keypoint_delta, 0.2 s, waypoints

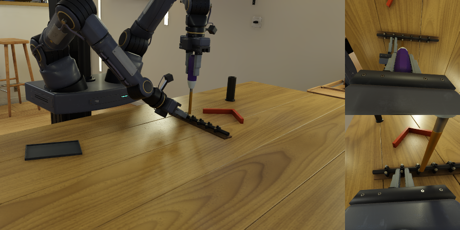R 55 374 1201, 68 53 51, 60 0 -80, 11. L 80 202 1163, -1 100 0, 60 1 -80, 31. Base. Camera 397, 1 30 95, 100 -5 0

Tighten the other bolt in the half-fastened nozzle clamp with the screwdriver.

R500501500502501496497501504 L500499501481500523519500473 B500500500
